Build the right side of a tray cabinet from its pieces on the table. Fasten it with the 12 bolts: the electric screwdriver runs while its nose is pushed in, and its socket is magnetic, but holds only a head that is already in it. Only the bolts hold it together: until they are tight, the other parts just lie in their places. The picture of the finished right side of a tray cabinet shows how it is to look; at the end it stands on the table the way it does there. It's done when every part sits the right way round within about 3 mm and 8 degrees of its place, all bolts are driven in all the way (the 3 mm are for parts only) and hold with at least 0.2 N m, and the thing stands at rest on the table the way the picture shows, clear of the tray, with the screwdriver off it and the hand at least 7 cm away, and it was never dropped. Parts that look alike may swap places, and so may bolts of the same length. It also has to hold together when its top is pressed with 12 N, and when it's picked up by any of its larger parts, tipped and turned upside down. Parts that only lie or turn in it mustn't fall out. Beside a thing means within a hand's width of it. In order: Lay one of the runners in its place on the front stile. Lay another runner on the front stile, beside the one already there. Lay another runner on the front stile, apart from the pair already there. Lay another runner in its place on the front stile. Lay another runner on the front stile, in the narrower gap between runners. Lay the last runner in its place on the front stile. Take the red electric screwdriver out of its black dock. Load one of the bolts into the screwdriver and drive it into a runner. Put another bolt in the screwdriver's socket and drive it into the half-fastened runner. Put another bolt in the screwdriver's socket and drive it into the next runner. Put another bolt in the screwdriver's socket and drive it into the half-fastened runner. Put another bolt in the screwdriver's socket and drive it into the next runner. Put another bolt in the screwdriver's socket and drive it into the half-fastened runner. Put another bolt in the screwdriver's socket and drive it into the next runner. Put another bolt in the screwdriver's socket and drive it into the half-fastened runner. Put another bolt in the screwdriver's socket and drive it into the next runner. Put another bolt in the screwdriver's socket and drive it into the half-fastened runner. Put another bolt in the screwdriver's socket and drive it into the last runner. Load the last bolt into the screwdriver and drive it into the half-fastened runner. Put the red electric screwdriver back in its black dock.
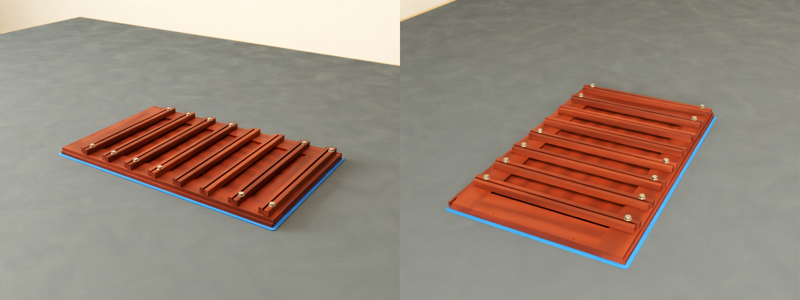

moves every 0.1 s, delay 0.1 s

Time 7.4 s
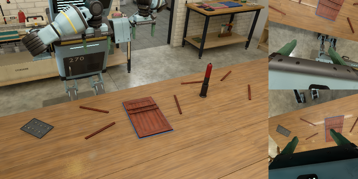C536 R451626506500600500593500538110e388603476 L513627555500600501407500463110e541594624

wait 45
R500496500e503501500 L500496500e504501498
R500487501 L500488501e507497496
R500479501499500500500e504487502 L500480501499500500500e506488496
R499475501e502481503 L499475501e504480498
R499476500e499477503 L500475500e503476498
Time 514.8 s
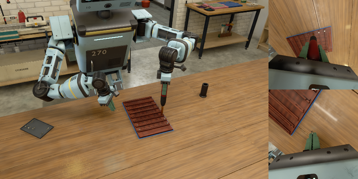C536 R473707485529595508473517405002e382676484 L539673479499600500484500401030e580628544

R551500517493477493500
R548501516493478493500
R544502515494480494500
R534506511495485495500
R524508508496489496500
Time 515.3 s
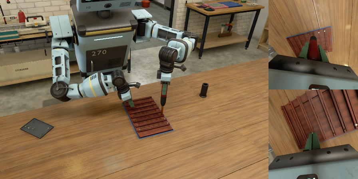C536 R500708494536593511517505402002e405675483 L539673479499600500484500401030e580628544

R513509505498494498500
R505509502500498499500
R501508500
R499505499500500500500
R499506499
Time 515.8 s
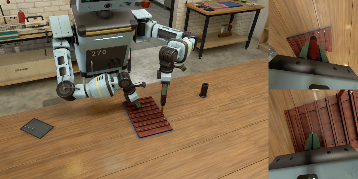C536 R507711496539591512528500404002e410675485 L539673479499600500484500401030e580628544

hold
hold
hold
hold
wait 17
L500497500
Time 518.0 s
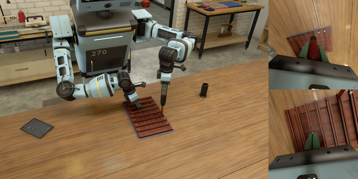C536 R507711496539591512529500404002e410675485 L539673479499600500484500401030e580628544

L500486500
R500503499 L500486500
R500498500 L500490500
R499493500 L499495501
R498489499 L498495501
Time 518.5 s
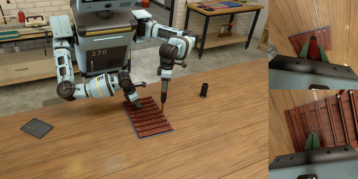C536 R507711496538592512528500404002e411675485 L539669479499600501484500401030e580626543

R491489497 L494495502499500502500
R482489495 L487497503498501505500
R471491493 L479499506497501508500
R461493490 L472501510497501511500
R454495489 L467502512496502514500
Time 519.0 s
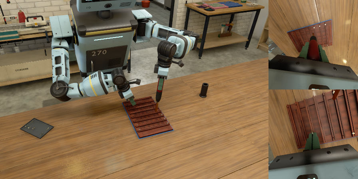C536 R497705494539592511528500404002e404673482 L532667481490599497483495402030e580627545

R451496489 L464503513495503515500
R450496489 L462503513495503515500
R450496488 L461503513495502516500
R455497489 L461503513495502516500
R462497490 L462503513495502515500
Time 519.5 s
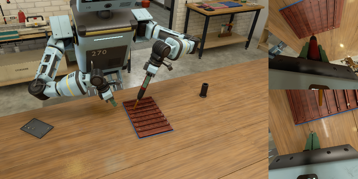C536 R470702488539592511528500404002e376670481 L511669489461592489482481403030e583635550

R472498493 L464501512495502514500
R481499495 L466499509495502512500e499511503
R490500497 L471498506496502509500
L477497503498501506500
L484497500499500504500
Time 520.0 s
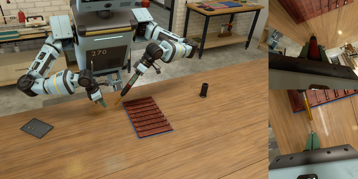C536 R458702485538592512528500404002e362666484 L493669494442580484484470406030e582643552

R500500500 L490497499
L496498499
hold
L500499500
hold
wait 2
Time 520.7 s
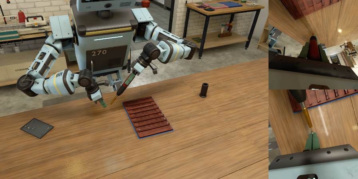C536 R458702485538592512528500404002e362666484 L489669494440579484485469406030e581644549

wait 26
R501501501
R505505502
R509507503
R509505503
R507501503
R504497502
